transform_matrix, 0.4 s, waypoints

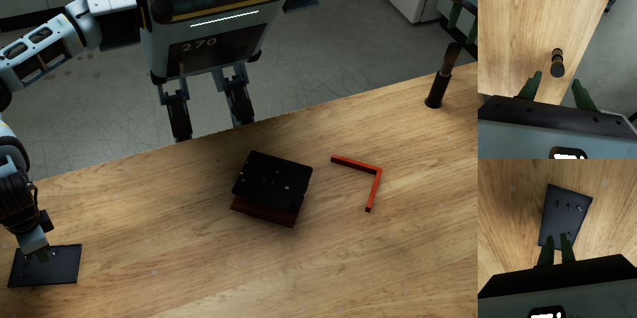R 498 -533 68, 0 -1 -100, -98 -21 0, 14. L 345 569 249, 0 0 -100, -100 -9 0, 60. Camera 1156 -321 1022, -61 22 -77, 35 94 -1
right matrix: 0.207 -0.978 -0.001 0.498 -0.978 -0.207 -0.011 -0.533 0.011 0.003 -1.000 0.068; gripper: 0.014
left matrix: 0.086 -0.996 -0.001 0.345 -0.996 -0.086 0.004 0.569 -0.004 0.000 -1.000 0.249; gripper: 0.060

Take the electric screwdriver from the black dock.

right matrix: -0.066 -0.998 -0.004 0.499 -0.998 0.066 -0.007 -0.579 0.007 0.003 -1.000 0.043
left matrix: 0.086 -0.996 -0.003 0.345 -0.996 -0.086 0.004 0.568 -0.005 0.002 -1.000 0.249
